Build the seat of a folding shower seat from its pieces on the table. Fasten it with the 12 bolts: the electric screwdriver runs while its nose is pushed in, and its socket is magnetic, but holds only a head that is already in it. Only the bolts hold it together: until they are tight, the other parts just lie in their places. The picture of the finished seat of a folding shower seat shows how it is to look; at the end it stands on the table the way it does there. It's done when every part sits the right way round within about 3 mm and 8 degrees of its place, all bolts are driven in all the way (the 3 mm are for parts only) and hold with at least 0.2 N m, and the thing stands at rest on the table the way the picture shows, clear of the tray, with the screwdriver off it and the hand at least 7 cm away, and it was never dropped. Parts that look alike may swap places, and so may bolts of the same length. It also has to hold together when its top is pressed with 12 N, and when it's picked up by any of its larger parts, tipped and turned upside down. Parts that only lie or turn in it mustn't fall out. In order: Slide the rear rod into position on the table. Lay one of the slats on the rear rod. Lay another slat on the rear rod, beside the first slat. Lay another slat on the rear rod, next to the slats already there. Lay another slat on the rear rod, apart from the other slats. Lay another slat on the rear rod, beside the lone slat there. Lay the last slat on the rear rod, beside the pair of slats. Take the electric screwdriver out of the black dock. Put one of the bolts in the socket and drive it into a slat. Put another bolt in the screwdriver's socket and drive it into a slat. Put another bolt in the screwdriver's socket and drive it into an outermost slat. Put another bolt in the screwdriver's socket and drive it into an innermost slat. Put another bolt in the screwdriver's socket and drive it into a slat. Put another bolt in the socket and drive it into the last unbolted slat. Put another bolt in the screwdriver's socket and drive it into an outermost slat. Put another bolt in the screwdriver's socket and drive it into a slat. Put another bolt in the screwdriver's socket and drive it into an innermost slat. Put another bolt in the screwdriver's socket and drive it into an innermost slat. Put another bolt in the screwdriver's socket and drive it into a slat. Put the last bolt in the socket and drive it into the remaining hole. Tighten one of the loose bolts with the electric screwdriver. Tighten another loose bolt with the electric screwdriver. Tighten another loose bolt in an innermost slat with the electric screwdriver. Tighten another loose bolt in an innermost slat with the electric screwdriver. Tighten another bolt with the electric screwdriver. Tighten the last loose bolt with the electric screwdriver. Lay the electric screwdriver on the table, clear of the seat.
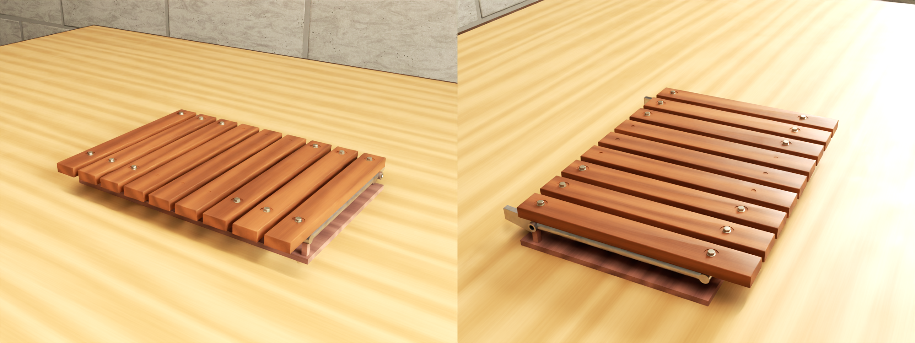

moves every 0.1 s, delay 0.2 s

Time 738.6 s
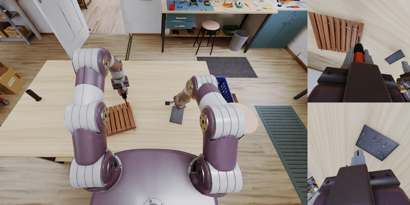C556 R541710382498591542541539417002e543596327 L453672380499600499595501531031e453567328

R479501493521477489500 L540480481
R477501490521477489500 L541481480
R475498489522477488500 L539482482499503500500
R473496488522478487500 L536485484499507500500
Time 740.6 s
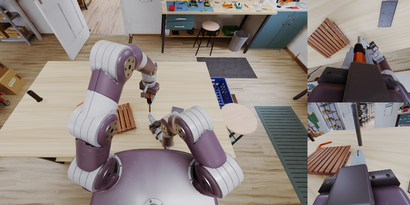C556 R491705359451511587587500549002e520629308 L493659362499600499589500455031e474554314

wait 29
L500499498
L499499497
L499500495
L498500494
L498501494
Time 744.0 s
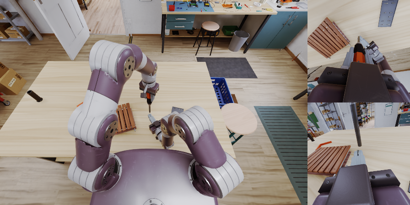C556 R491705359451511587587500549002e520629308 L493659361499600499589500455031e474554314

L498501494
L499501495
L499500497
L500500499
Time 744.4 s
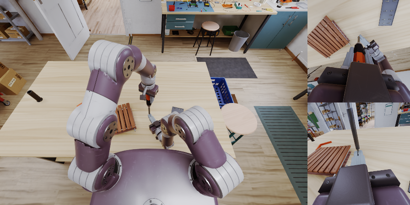C556 R491705359451511587587500549002e520629308 L492660359499600499589500455031e474554313

L500501499
L500501499
L500500499
L500498499
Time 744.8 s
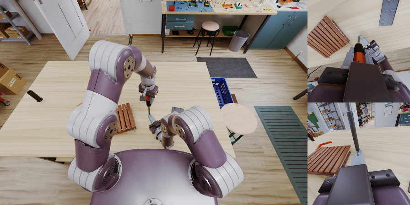C556 R491705359451512587587500549002e520629308 L492661359499600499589500455031e474554314

hold
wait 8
L499499499
hold
L500499498
